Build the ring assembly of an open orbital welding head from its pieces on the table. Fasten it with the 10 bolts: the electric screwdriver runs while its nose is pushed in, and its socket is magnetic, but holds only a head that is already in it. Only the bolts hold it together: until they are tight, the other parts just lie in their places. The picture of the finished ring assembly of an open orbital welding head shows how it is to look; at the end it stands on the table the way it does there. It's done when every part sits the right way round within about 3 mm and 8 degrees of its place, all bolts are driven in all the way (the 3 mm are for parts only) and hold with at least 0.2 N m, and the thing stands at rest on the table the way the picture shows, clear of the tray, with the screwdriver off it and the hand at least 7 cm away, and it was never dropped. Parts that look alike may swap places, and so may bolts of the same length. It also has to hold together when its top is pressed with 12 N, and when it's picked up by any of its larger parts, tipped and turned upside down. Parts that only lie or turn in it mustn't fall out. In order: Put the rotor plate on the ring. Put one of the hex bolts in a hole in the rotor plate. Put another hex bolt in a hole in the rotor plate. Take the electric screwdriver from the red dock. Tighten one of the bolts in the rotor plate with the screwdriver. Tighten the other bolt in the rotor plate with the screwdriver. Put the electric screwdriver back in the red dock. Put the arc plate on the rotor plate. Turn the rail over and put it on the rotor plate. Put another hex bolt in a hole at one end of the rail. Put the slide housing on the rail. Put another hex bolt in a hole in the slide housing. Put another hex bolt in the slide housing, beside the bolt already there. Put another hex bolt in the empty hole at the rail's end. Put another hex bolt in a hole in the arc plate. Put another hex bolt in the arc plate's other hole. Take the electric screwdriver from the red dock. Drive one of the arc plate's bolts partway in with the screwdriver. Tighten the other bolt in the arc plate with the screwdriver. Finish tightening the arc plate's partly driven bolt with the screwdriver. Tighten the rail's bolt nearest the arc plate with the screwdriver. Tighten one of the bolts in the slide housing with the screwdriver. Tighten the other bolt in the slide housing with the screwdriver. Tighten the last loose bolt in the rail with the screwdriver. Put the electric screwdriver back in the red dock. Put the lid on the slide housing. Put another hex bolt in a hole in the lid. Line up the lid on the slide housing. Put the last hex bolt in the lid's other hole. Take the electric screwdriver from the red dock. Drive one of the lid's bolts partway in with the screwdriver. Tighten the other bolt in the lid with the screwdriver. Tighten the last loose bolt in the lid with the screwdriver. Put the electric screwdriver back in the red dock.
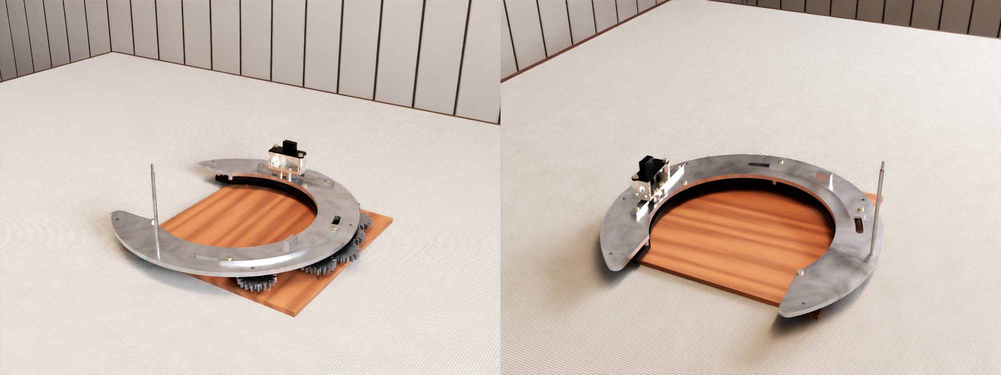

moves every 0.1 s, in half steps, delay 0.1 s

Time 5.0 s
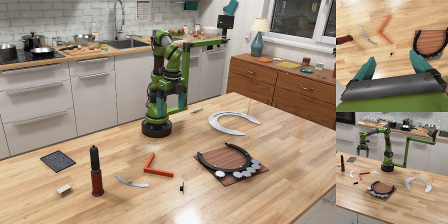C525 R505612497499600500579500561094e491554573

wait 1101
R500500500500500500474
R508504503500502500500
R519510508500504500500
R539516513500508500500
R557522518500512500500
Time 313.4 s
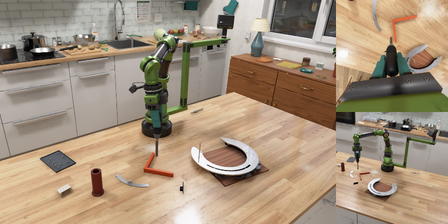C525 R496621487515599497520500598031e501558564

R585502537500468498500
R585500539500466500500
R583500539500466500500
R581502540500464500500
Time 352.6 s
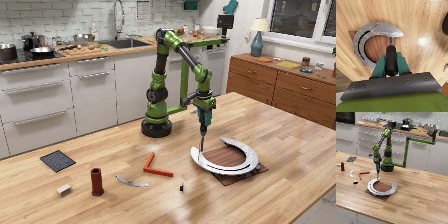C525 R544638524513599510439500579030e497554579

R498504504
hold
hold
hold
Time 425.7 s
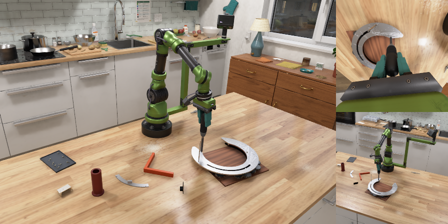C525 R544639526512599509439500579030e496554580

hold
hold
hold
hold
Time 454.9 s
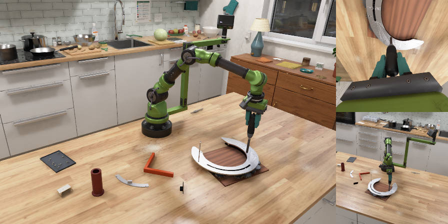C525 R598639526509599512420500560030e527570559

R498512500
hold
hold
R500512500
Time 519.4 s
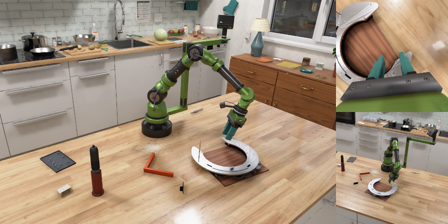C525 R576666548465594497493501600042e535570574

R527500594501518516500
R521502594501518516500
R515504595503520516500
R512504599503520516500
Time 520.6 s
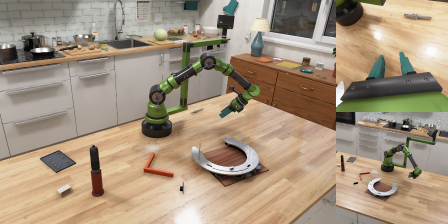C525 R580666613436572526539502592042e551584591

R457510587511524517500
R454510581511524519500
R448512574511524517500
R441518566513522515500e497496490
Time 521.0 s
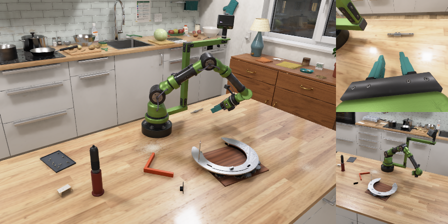C525 R571668632433560543555502583042e551585592

R439518557513520513500
R444516548509518513500
R453514540507516509500
R461514533508512507500
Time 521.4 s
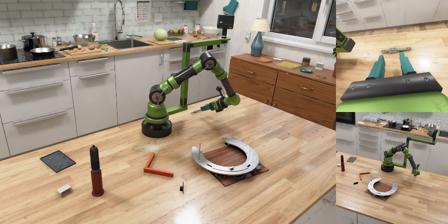C525 R558672646435549558567502574042e551584592

R472514522506508504500
R483514515
R491510507
hold
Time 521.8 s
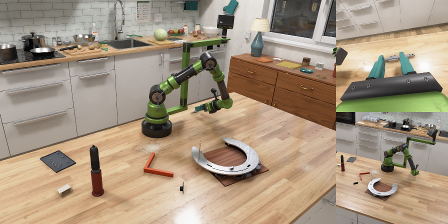C525 R552675651437544564572502569042e551585592

hold
R500500500
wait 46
R498502502
R498508504
R496512506
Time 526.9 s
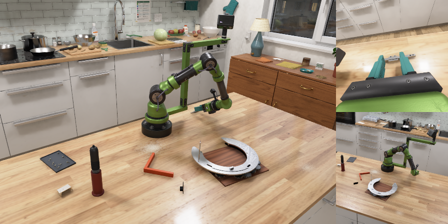C525 R551676652437544564572502569042e551585593

R494516506
R492516505
R494516506498500500500e507510492
R496512506
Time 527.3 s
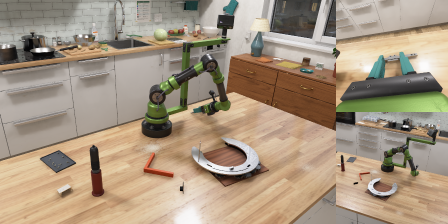C525 R550680653437545564572502570042e553587593

Re505506488
R500502502
hold
R500502500500500498500
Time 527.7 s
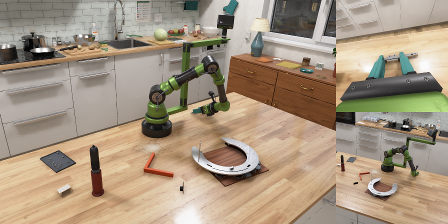C525 R549681654437545563572502569042e554589591

hold
R500500500
hold
R500500500500500500460
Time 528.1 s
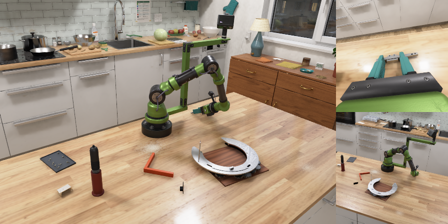C525 R549681654438546563572502569042e554589591

R500500500500500500460
R500500500500500500460
hold
R500500500500500500465
hold
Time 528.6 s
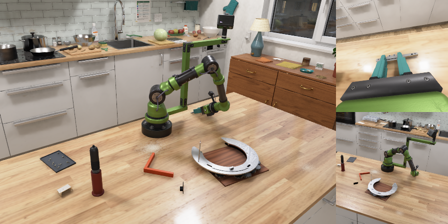C525 R549681654438546563572502569031e554589591

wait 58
R498490500
R500476500
R513462491492504493500
R530454480483508485500
R546460472474510476500
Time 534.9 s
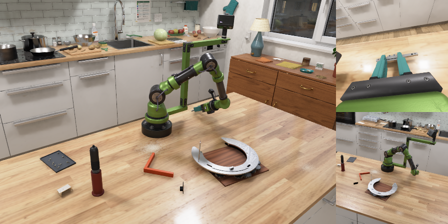C525 R550676653439548563573502568031e550584591

R555472466466512471500e439440507
R557480460462514469500e444450500
R556486454460514469500e450460496
R556492452460514471500
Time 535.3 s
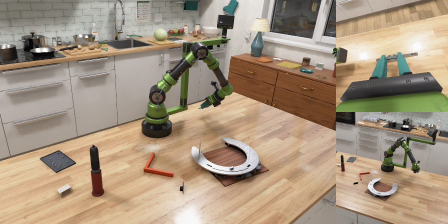C525 R562669645458574553579502561031e538570592

R554494450460514471500e463474505
R550496446460514473500e470480502
R549498442458514475500e478486502
R545500439458514475500e483490507
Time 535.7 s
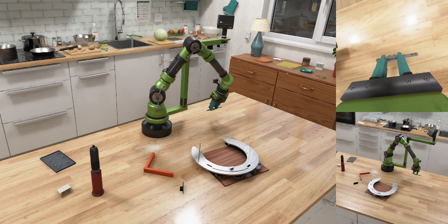C525 R573668634481593530586501552031e529565593

R541500437458514477500e487492509
R535502433458514479500e493496510
R534500428458512479500e499500508
R532502426455512480500e505504508
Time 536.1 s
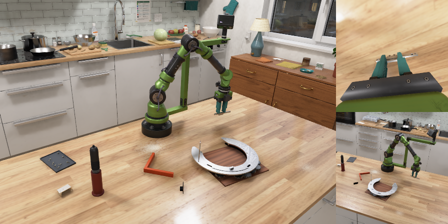C525 R583668619500600499591501542031e527563594

R530502426455514482500e513510509
R532506426455514482500e523516510
R532512426455514484500e535524511
R533516430455514486500e547534514
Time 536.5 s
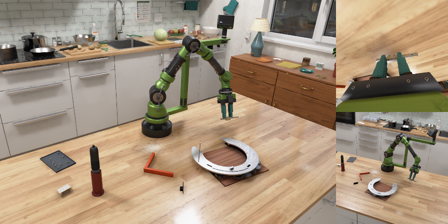C525 R590669603512593466594500533031e530565596

R535522435457512487500e555544514
R535526443461512489500e557552510
R532528452465510491500e558556508
R525528464470508494500e550554506
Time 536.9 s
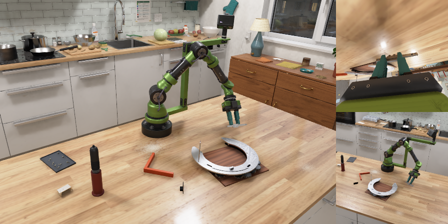C525 R598673589515576437597500524031e541574598

R518528473478506496500e540548501
R509524483488504497500
R503520492494502500500e516522495
R500512498
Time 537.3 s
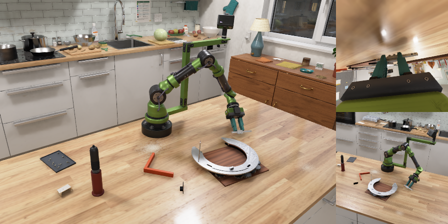C525 R602679582514564424598500519031e550584599

R500504500
hold
hold
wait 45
R500502500e503504492
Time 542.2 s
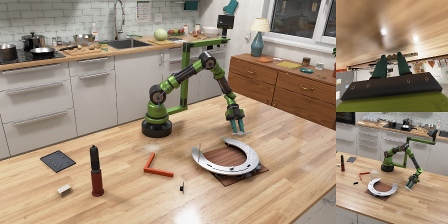C525 R602680582514563424598501519031e551585598

R500504500
R500506498e507506489
R500504500
R498502500e505504488
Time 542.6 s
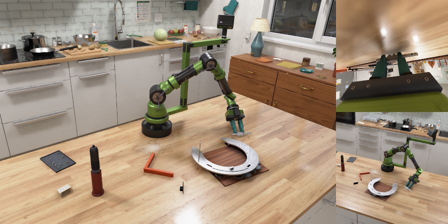C525 R602681582514563424598501519031e552586596

hold
R500502500
hold
hold
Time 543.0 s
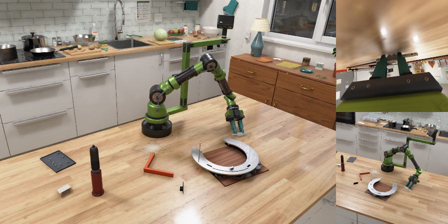C525 R602681582514563423598501519031e552587595

hold
hold
R500500500500500500514
R500500500500500500510
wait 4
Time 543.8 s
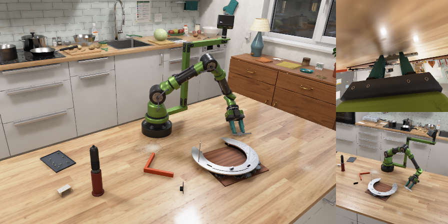C525 R602681582514563423598501519041e553587595

hold
hold
hold
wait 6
R500500502
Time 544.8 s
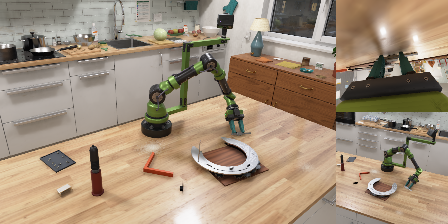C525 R602681582514563423598501519041e553587595

R500500504
R498500506e503502492
R498500506
R498500504e503502490
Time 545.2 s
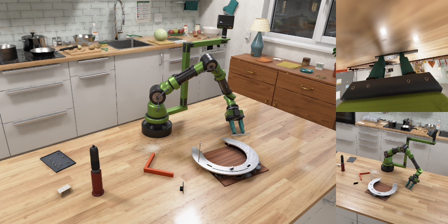C525 R602681583514563424598501519041e553587595

R500500506
R499498508
R499498512
R499498512
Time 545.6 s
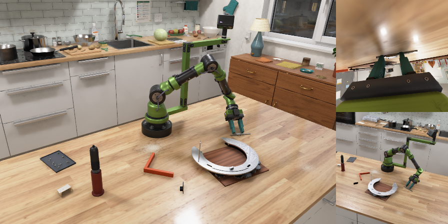C525 R601681584514563423598501519041e553588594

R499498510
R499492508
R499488508
R499488508
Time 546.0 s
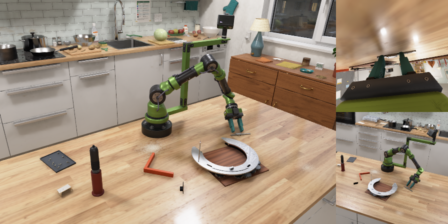C525 R601680587514563423598501519041e553588595

R500488506
hold
hold
hold
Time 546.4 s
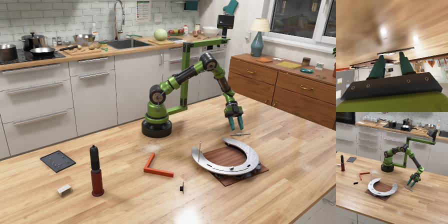C525 R601678588514563423598501519041e552586596

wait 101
R500498500502498500495
R500490500502496500500
R500482500504492500500
R500484498510482503505
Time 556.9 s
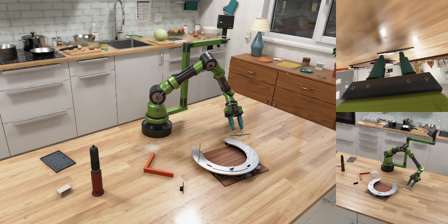C525 R601677588515563424598501520041e551585595

R502490496515470507500
R504494496521462510500e470464444
R504498494523458512500
R504500494521456516500
